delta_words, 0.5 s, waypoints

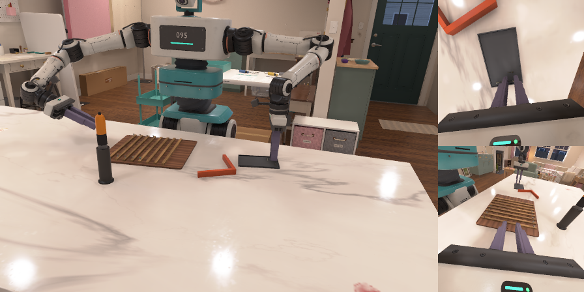R -459 398 1193, 90 44 -5, -6 0 -100, 25. L 220 472 1117, 0 100 0, 7 0 100, 17. Base. Camera 495, 1 37 93, 100 -4 0

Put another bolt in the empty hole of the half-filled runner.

R right 0 close 1 L left 42 up 1 near 17 ccw 24 close 3
